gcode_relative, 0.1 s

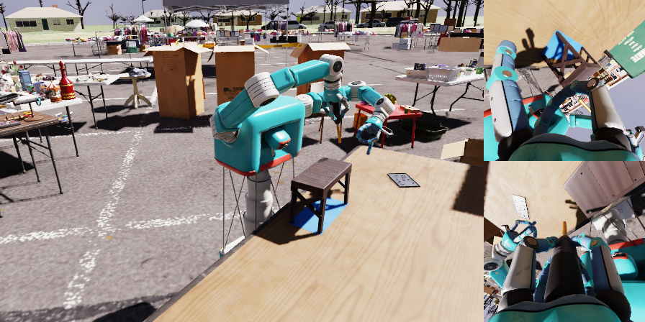R 397 30 378, 0 34 -94, -98 -16 -6, 28, tips 0 -20 122, 20 0 123, 0 21 122, -20 0 122. L 438 209 224, 0 -79 -62, 100 -1 1, 0, tips 0 5 111, 84 0 117, 0 -5 110, -84 0 117. Base. Camera 1070 -1144 722, -67 64 -38, 70 71 -2

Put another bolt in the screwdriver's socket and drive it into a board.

T1 G91 G1 X7.5 Y6.6 Z4.3 A4.7 B0.1 C0.0 S12.5
T1 M100 (thumb) 0.0 0.0 -1.0
T2 G91 G1 X-2.3 Y-4.2 Z3.9 A-2.3 B-0.3 C0.2 S0.0
